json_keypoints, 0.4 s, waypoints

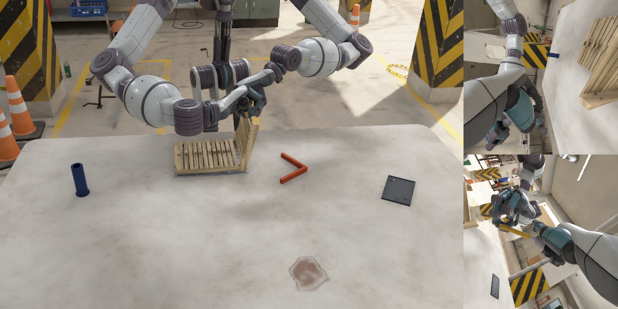R 687 -202 336, 32 80 -51, -49 60 63, 0, tips 86 117 98, 31 58 100, 7 49 87. L 560 -198 267, 63 -39 -67, 42 90 -13, 0, tips 24 -50 133, 28 -66 135, 9 -56 79. Base. Camera 1711 -815 966, -75 37 -54, 44 90 0
{"right": {"points": [647.8, -297.6, 396.5, 691.5, -207.7, 329.4, 681.7, -195.7, 342.1], "thumb": [85.9, 116.7, 97.5], "index": [31.1, 58.2, 100.4], "middle": [6.8, 48.9, 86.7]}, "left": {"points": [484.5, -151.0, 347.1, 564.5, -189.1, 265.6, 556.1, -207.1, 268.2], "thumb": [23.9, -50.5, 133.3], "index": [27.9, -65.8, 135.2], "middle": [9.0, -55.8, 78.8]}, "base": [0.0, 0.0, 0.000]}

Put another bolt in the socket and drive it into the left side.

{"right": {"points": [647.7, -297.5, 397.7, 691.3, -207.9, 330.1, 681.5, -195.8, 342.7], "thumb": [83.3, 117.6, 98.3], "index": [31.5, 58.1, 96.8], "middle": [7.4, 51.1, 80.9]}, "left": {"points": [488.7, -152.8, 350.0, 568.8, -190.9, 268.6, 560.4, -208.9, 271.2], "thumb": [25.0, -55.6, 131.0], "index": [28.7, -61.3, 132.9], "middle": [9.0, -55.4, 78.5]}, "base": [0.2, -0.7, 0.001]}
